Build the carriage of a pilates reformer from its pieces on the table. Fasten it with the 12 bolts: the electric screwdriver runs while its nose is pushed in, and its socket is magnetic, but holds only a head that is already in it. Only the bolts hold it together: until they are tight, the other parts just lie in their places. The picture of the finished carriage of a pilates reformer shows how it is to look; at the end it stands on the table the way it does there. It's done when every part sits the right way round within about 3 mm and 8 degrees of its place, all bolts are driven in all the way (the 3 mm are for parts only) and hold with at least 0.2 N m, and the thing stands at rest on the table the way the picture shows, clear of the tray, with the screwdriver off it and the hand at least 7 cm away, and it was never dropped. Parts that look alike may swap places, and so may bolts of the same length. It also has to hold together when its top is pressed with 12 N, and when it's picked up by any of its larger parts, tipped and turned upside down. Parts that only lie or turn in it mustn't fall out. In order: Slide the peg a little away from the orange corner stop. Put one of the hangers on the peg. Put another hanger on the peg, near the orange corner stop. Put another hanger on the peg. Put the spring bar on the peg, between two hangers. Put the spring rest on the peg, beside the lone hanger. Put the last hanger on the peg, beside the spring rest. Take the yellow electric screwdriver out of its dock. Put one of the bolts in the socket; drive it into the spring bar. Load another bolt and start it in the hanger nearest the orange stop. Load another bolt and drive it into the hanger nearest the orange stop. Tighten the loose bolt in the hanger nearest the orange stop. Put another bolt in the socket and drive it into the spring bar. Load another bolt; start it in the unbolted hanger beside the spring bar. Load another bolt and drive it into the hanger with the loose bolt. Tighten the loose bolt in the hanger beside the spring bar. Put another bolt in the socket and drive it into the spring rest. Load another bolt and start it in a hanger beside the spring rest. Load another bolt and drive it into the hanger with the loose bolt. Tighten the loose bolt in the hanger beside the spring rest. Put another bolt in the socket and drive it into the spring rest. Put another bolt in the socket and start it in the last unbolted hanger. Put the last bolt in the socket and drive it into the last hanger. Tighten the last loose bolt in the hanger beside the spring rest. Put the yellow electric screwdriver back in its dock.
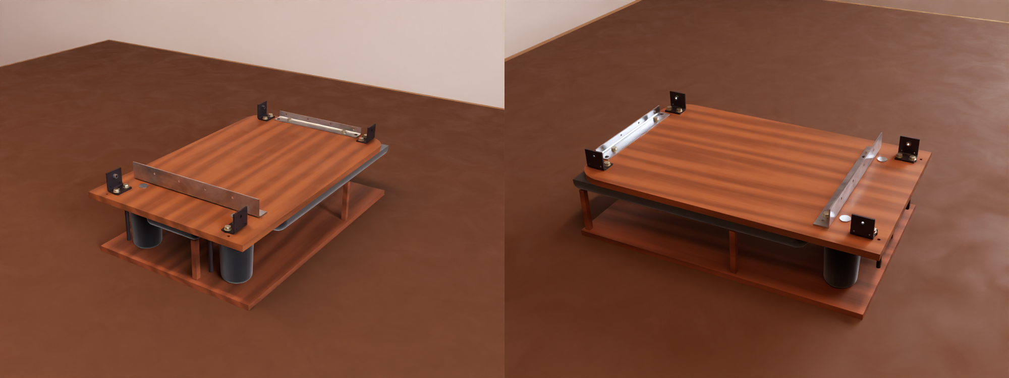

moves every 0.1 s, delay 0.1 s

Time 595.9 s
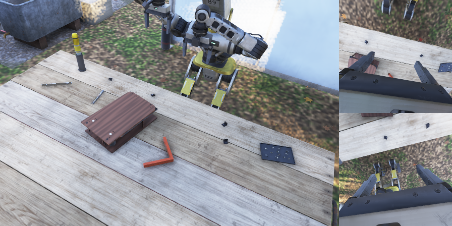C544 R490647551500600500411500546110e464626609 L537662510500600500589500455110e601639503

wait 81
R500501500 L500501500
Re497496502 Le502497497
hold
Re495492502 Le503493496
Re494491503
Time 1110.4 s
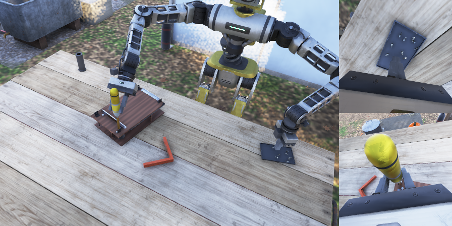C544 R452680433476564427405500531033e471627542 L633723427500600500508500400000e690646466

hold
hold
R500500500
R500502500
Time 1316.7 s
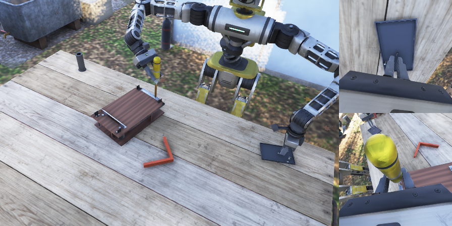C544 R493678490558565450434500425033e469634589 L639725423500600500543500590009e690640465

R500501500
R500501500
R500501501
hold
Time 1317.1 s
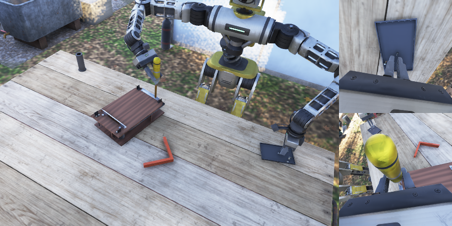C544 R493679490558565450434500425033e469634589 L639725423500600500543500590009e690640465

hold
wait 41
R500500500 L500502500
R500502500 L500506501
R500503500 L500509502
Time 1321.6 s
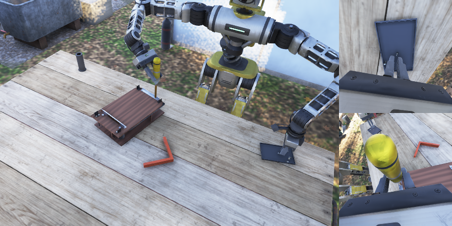C544 R493679490558565450434500425033e469634589 L639725423500600500543500590009e690641465

R500502500 L501507501
R500503500 L501504500
R500505500 L500503500
R500506500 L500504500
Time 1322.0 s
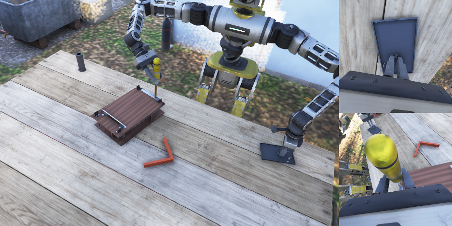C544 R493680490558565450434500425033e469634589 L639728424500600500543500590009e690642465

R500506500 L501504500
L501504500
L500503500
L500503500
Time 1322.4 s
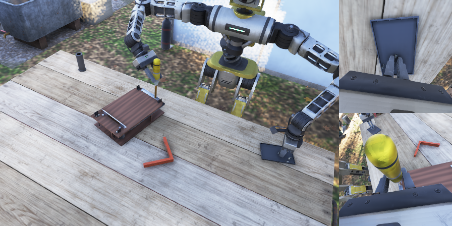C544 R493681490558564450434500425033e469634588 L639730424500600500543500590009e689642465

R500505500
hold
hold
L500503500500500500503
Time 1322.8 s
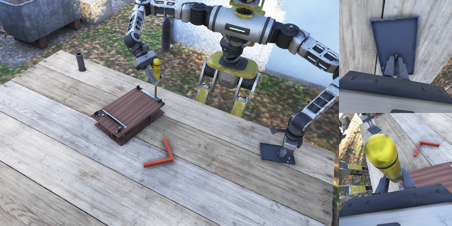C544 R493681490558564450434500425033e469634588 L639730424500600500543500590009e689642465

L500503500500500500503
L500503501501500500495
hold
hold
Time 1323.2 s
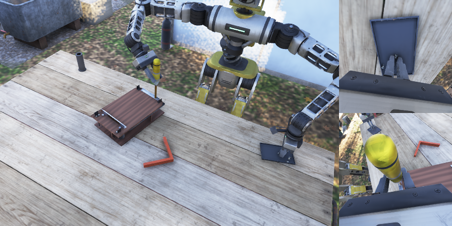C544 R493681490558564450434500425033e469634588 L639730424500600500543500590004e689642465

hold
hold
hold
L500503500500500500495
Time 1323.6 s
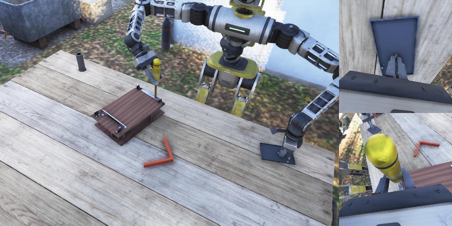C544 R493681490558564450434500425033e469634588 L639730424500600500543500590004e689642465

hold
R501504500
hold
hold
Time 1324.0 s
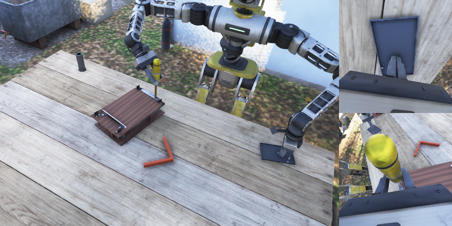C544 R493681490558564450434500425033e469634589 L639730424500600500543500590002e689642465

R500504500
hold
hold
R501505500 L500500500
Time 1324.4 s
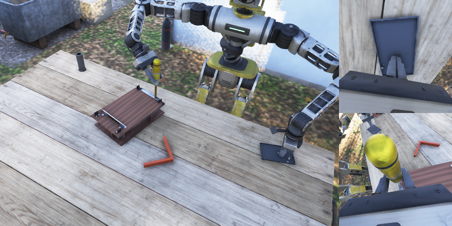C544 R493681490558564450434500425033e469634589 L639730424500600500543500590002e689642465

L499493500
L499485500
L500482501
L500484500
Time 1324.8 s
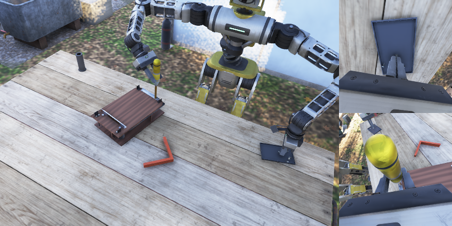C544 R493681490558565450434500425033e469634589 L639725424500600500543500590002e691640466

L500491500
hold
hold
R500505500
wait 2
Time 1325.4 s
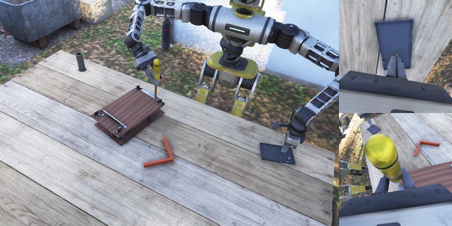C544 R493681490558564450434500425033e469634588 L639722424500600500543500590002e691640466

R500502500
R500500499
R500500499
R501500500
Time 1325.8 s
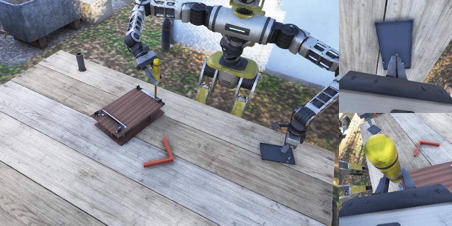C544 R493681490558565450434501425033e469634588 L639722424500600500543500590002e691640466

hold
hold
hold
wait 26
R500501500500498500500
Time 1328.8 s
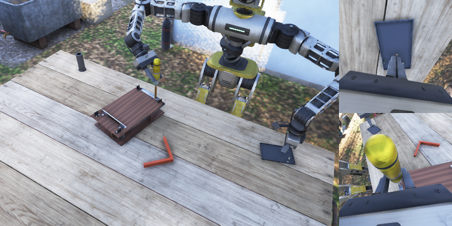C544 R493681490557565450434500425033e469634589 L639722424500600500543500590002e691640466

R500500501500495500500
R500500501500495500500
R500499500
R500498500
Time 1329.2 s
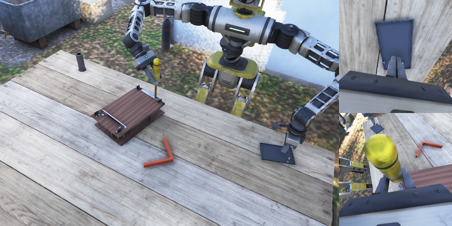C544 R493681490560565453439500421033e469634587 L639722424500600500543500590002e691640466

hold
R499496500
L500500500
R499496500
R500497500
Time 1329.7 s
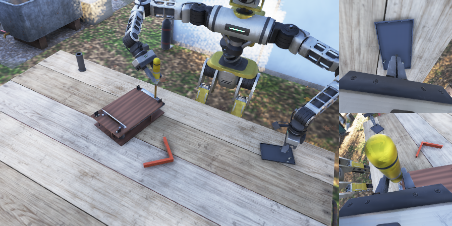C544 R493680490560565453438500421033e469634587 L639722424500600500543500590002e691640466

hold
hold
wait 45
R500498501 L496499501500499501500
R500496500 L487497504499498504500
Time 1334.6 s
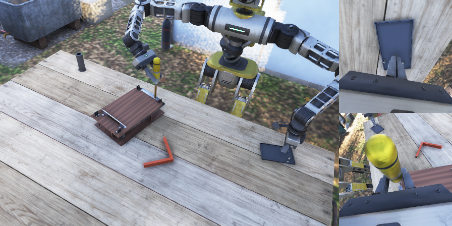C544 R493679490560565453438500421033e469634587 L638722424499600500543500590002e691640466

R500493500 L476495507499496507500
R500490500 L466492509500494510500
R500488500 L459491512501493512500
R500488500 L457490513500492512500
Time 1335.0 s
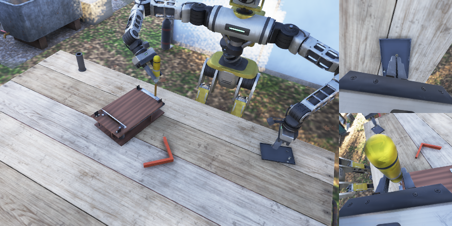C544 R493675490560565453438500421033e469634587 L624719428486599499535506594002e690640465

R500489501 L457490514501492512500
R500491501 L456490514501493513500e492501493
R503493497500502499500e500498499 L456491513501493513500
R509493489502506497500 L457490512502493512500
